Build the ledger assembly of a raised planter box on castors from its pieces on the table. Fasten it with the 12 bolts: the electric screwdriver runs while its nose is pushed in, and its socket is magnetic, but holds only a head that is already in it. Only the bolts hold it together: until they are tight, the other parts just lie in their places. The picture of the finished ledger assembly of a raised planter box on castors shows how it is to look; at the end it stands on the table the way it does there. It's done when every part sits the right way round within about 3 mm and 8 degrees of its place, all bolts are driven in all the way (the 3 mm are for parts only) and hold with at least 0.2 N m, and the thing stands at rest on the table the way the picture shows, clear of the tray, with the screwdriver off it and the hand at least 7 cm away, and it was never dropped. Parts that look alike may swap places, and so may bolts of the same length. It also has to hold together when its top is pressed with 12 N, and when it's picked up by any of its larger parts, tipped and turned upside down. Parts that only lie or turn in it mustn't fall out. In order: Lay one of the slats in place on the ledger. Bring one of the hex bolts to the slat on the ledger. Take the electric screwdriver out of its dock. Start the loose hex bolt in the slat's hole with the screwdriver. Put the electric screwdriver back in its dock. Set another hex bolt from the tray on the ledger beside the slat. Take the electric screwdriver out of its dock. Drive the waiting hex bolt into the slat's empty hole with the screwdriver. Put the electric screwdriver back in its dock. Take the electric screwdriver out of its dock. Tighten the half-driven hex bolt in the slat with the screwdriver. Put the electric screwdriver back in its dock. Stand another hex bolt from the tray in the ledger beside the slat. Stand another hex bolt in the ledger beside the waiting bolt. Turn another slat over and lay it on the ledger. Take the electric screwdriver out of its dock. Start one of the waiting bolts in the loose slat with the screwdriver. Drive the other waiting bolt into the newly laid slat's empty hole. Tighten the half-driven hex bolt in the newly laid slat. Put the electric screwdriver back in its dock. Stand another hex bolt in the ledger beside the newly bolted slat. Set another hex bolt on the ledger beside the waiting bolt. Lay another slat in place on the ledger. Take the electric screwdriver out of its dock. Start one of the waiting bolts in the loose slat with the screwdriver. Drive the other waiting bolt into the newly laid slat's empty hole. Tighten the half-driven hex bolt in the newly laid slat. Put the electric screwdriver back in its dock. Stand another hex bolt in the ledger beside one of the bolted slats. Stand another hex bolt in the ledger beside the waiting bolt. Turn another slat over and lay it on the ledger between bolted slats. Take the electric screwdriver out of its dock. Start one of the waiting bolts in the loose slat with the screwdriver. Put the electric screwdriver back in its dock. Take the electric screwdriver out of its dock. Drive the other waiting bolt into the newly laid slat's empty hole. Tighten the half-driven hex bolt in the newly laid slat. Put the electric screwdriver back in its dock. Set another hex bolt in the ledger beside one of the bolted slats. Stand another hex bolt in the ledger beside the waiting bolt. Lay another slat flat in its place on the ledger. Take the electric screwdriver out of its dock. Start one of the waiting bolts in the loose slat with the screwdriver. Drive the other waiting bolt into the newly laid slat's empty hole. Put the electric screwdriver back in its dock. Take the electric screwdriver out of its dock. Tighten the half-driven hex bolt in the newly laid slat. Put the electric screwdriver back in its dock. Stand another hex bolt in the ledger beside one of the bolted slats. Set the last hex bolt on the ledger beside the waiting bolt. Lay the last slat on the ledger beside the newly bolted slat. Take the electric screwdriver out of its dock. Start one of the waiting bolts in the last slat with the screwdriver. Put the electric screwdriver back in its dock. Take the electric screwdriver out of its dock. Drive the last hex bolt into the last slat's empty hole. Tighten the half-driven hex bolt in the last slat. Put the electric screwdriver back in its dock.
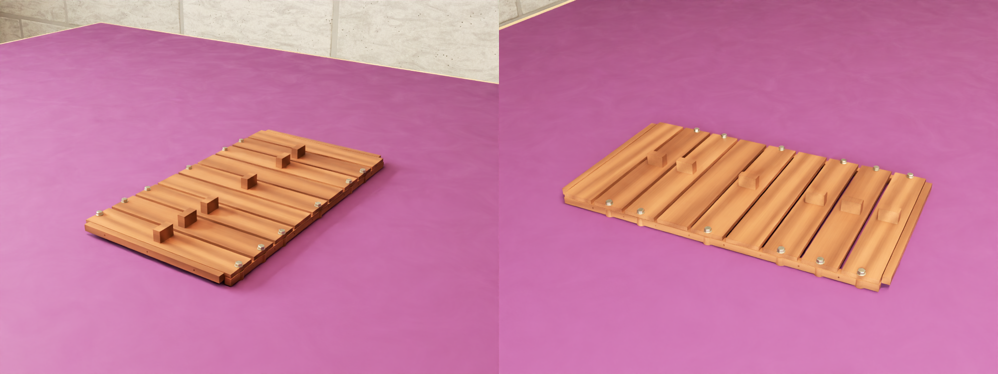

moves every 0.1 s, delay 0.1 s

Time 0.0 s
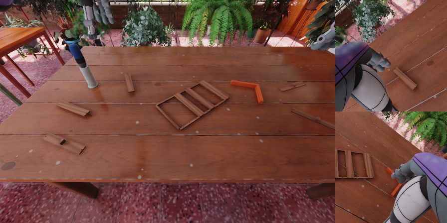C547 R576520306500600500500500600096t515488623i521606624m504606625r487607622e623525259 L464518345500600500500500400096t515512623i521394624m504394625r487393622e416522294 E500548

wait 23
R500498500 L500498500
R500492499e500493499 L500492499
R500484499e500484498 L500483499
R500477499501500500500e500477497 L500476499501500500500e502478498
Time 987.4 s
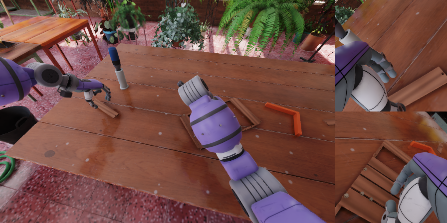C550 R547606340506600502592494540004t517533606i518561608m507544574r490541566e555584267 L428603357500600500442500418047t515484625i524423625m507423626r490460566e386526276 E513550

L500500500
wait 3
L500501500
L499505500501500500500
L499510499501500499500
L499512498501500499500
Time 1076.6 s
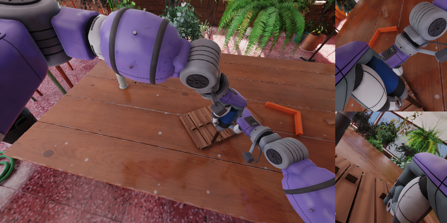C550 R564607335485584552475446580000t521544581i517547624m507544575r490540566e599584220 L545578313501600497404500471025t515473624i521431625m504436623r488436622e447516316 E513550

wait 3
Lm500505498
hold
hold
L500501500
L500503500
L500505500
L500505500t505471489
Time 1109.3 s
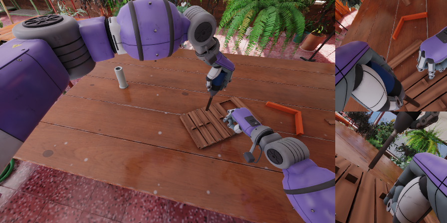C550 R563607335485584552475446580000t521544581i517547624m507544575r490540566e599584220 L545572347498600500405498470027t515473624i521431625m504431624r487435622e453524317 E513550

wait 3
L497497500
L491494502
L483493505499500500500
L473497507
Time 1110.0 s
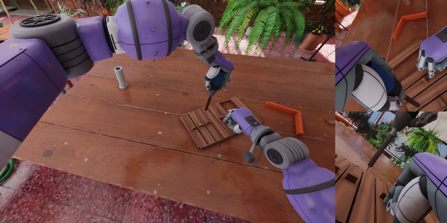C550 R563607335484584552475446580000t521544581i517547624m507544575r490540566e599584220 L544572347498600500405498470027t515473624i521431625m504431624r487435622e451524317 E513550

L470501508e476501497
L475501508499501500500
L484500505
L492501502
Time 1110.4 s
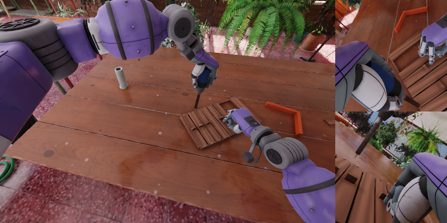C550 R564607335485584552475445580000t521544581i517547624m507544575r490540566e599584220 L533572351498600499405498470027t515473624i521431625m504431624r487435622e442525316 E513550

hold
hold
hold
hold
hold
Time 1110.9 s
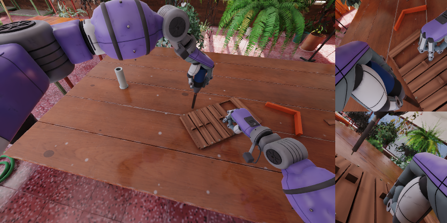C550 R564608335485584552475446580000t521544581i517547624m507544575r490540566e599584220 L530572351498600498404497471027t515473624i521431625m504431624r487435622e441526316 E513550

L500500499
L499502498
L498504498
L498504498
L499503499
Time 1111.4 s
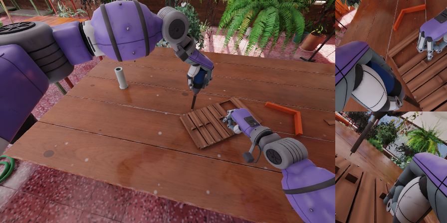C550 R564608335485584552475446580000t521544581i517547624m507544575r490540566e599584220 L530574351498600498404497471027t515473624i521431625m504431624r487435622e440526315 E513550

L499503499
L499504499
L499504499
L500504499
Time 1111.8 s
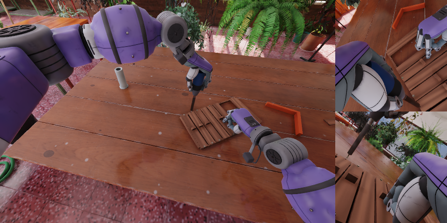C550 R564608335485584552475446580000t521544581i517547624m507544575r490540566e599584220 L529576350498600498404497471027t515473624i521431625m504431624r487435622e440527315 E513550

L500504500
L501504500
L500503500
L500499500
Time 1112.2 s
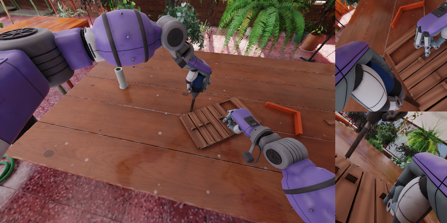C550 R564608335485584552475446580000t521544581i517547624m507544575r490540566e599584220 L529578350498600498404497471027t515473624i521431625m504431624r487435622e440529315 E513550

hold
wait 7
L500498500
L499497499
hold
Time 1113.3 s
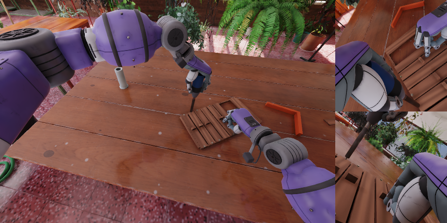C550 R564608335485584552475446580000t521544581i517547624m507544575r490540566e599584220 L529578350497600498404497471027t515473624i521431625m504431624r487435622e440529315 E513550

hold
L499499500
hold
hold
hold
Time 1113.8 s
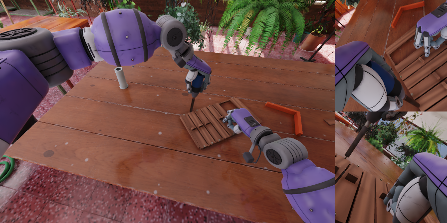C550 R564608335485584552475446580000t521544581i517547624m507544574r490540566e599584220 L529577350498600498404497471027t515473624i521431625m504431624r487435622e439528315 E513550

L500500500
L500501500
L500501500
L500501499
L500502499
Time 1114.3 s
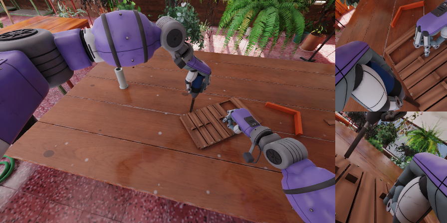C550 R564608335485584552475446580000t521544581i517547624m507544574r490540566e599584220 L529578350498600498404497471027t515473624i521431625m504431624r487435622e439529315 E513550

L500499500
hold
hold
hold
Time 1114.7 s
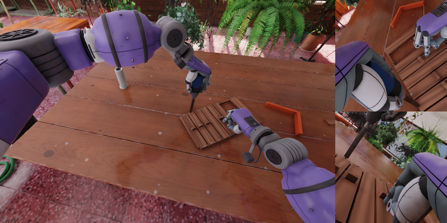C550 R564608335485584552475446580000t521544581i517547624m507544575r490540566e599584220 L529578350498600498404497471027t515473624i521431625m504431624r487435622e439529315 E513550

Li499518494
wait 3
L499501500
L499503500
L500505500
L500506500
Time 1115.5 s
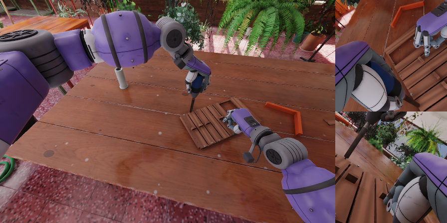C550 R564608335485584552475446580000t521544581i517547624m507544575r490540566e599584220 L529578350498600498404498471027t515473624i521431625m504431624r487435622e439529315 E513550

hold
Li499518495
L499505499
hold
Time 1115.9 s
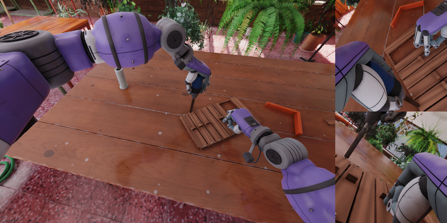C550 R564608335485584552475446580000t521544581i517547624m507544575r490540566e599584220 L529579350498600498404497471027t515473624i521431625m504431624r487435622e439529315 E513550

L499505500
L499505500
Lt502471489
hold
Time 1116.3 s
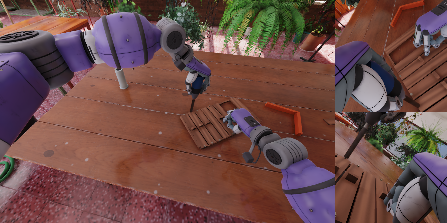C550 R564608335485584552475446580000t521544581i517547624m507544575r490540566e599584220 L529579350498600499404498471027t515473624i521431625m504431624r487435622e439530315 E513550

hold
hold
hold
hold
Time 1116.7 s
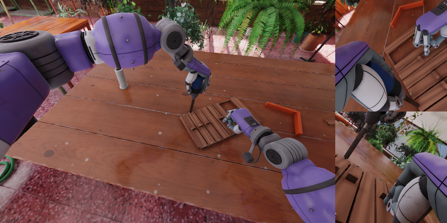C550 R564608335485584552475446580000t521544581i517547624m507544575r490540566e599584220 L529579350498600499404498471027t515473624i521431625m504431624r487435622e439530315 E513550

R500502500
R500504500
R500507500
R500509500
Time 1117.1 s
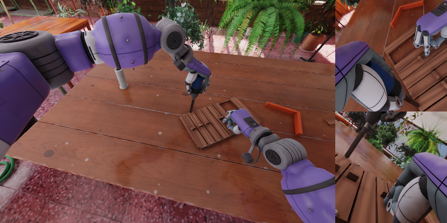C550 R564609335485584552475445580000t521544581i517547624m507544575r490540566e598584220 L529579350498600499404498471027t515473624i521431625m504431624r487435622e439530315 E513550

R500508500
hold
Ri500501500
hold
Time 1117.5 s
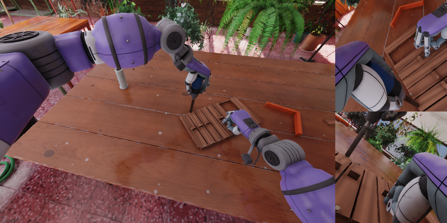C550 R564609335484583553476445580000t521544581i517548624m507544575r490540566e598584220 L529579350498600499404498471027t515473624i521431625m504431624r487435622e439530315 E513550

Lm500509497
Ri500502501
Ri500501500
Ri499502501 L500505500
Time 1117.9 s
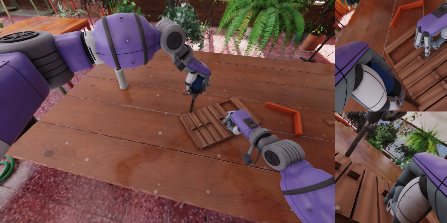C550 R564609335484583553476445580000t521544581i517548624m507544575r490540566e598584220 L529579350498600499404498471027t515473624i521431625m504432624r487435622e439530315 E513550

R500507501 L500507500
L499509500
L499509501
L499509501
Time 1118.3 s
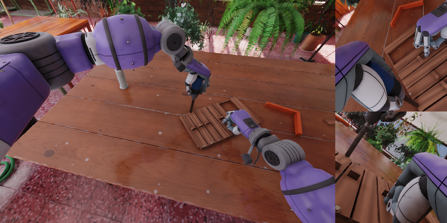C550 R564609335484583553476445580000t521544581i517548625m507544575r490540566e598584220 L529580350498600499404498471027t515473624i521431625m504432624r487435622e439530315 E513550

L499510500
L499511500
hold
L499511501
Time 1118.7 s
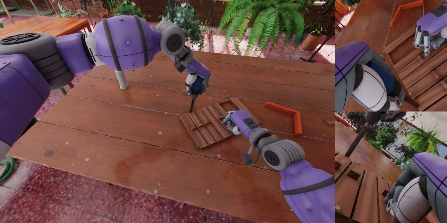C550 R564609336484583553476445580000t521544581i517548625m507544575r490540566e598584220 L529580350498600499404498471027t515473624i521431625m504432624r487435622e439530316 E513550

hold
Ri500501500 L499512500
hold
hold
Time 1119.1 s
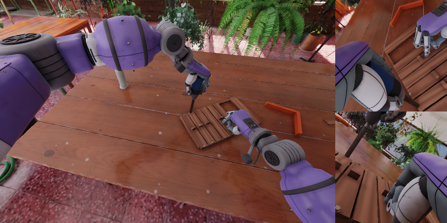C550 R564609336484583553476445580000t521544581i517548624m507544575r490540566e598584220 L529580350498600499404498471027t515474624i520431625m504432624r487435622e439531316 E513550

Ri499503501
Ri500502500
Ri499503501
Ri500501500
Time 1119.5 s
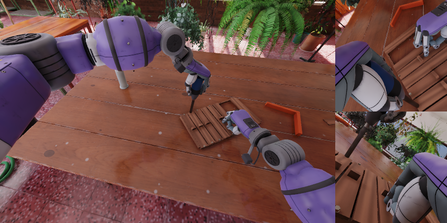C550 R564609336484583553476445580000t521544581i517549625m507544575r490540566e598584220 L529580350498600499404498471027t516474624i520431625m504432624r487435622e439531316 E513550

Ri500499499 L499511501t496471490m501507498
Ri500500499 L499512500t490472489m501505498
Ri500499500 Lt492472490
Lt500470489i500517495m500506499
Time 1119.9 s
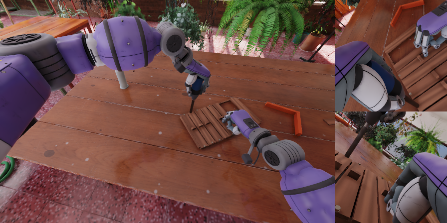C550 R564609336484583553476445580000t521544581i517550625m507544575r490540566e598584220 L529580350498600499405498470026t518474624i520431625m504433624r487435622e439531316 E513550

hold
hold
Ri500498499 Lm501507498
hold
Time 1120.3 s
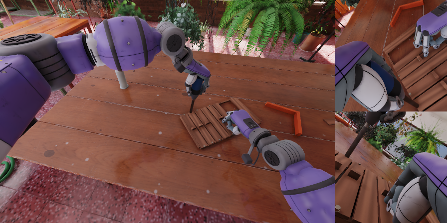C550 R564609336484583553476445580000t521544581i517550625m507544575r490540566e598584220 L529580350498600499404498471027t517474624i521432625m503432624r487435622e439531316 E513550

hold
Ri501495499
Ri501496499
Ri501495498
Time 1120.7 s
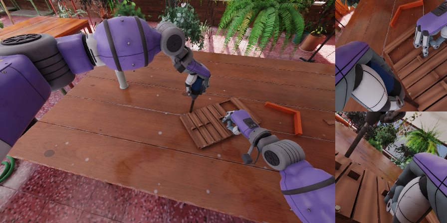C550 R564609336484583553476444580000t521544581i517549625m507544575r490540566e598584220 L529580350498600499404498471027t517474624i521432625m504432624r487435622e439531316 E513550

Ri500496499 L499511500
hold
Ri500498500
Ri501496499
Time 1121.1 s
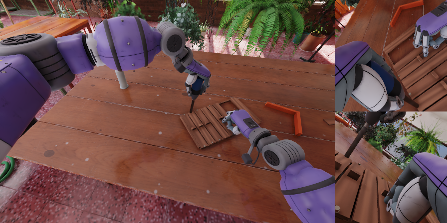C550 R564609336484583553476444580000t521544581i517549625m507544575r490540566e598584220 L529580350498600499404498471027t517474624i521432625m504432624r487435622e439531316 E513550

hold
hold
hold
L498507501
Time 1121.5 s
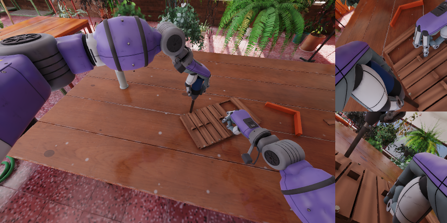C550 R564609336484583553476445580000t521544581i517549625m507544575r490540566e598584220 L529580350498600499404498471027t517474624i521432625m504432624r487435622e439531316 E513550

Ri500496498 L499501501
L504498500500500504500
Ri500495498 L511500498502500510500
Ri500498500 L519503497503500515500
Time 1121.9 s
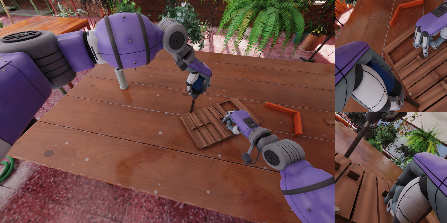C550 R564609336484583553476444580000t521544581i517549624m507544575r490540566e599584220 L530579350495600499405494471027t517473624i521431625m504432624r487435622e440530316 E513550

L523504496504500517500
Ri501495498 L523506495504500518500
L523507494505500518500
Ri500497499 L522507495505500518500
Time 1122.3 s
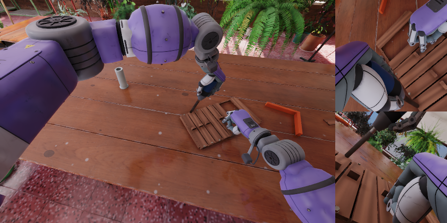C550 R564609336484583553476445580000t521544581i517547624m507544575r490540566e598584220 L538580348470595504409472470027t517474624i521432625m504432624r487435622e458524317 E513550

Ri500496499 L518508497504500515500
Ri500498499 L511504498503500510500
Ri500497499 L504498500
R500505499 L496492502500500497500e491493502
